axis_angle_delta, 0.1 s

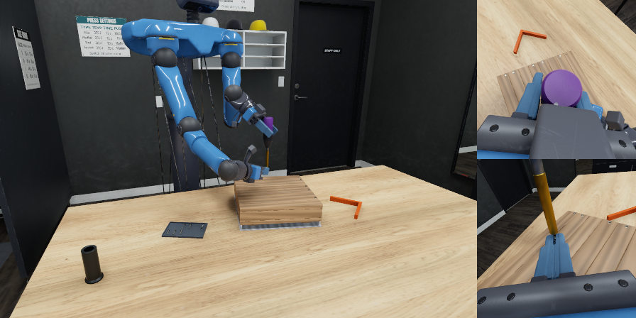R 598 -102 924, -3 96 -26, 100 3 0, 2. L 611 -85 1086, 74 21 -64, 28 -96 0, 41. Base. Camera 1286 -963 1317, -67 68 -30, 72 70 -1

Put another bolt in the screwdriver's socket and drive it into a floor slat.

right position: 0.0 0.0 0.0; rotation: -0.98 -0.14 0.13 0.1; gripper: 1.2
left position: -0.1 0.0 0.2; rotation: 0.68 -0.73 0.07 0.2; gripper: 3.1
base: 0.0 0.0 0.0
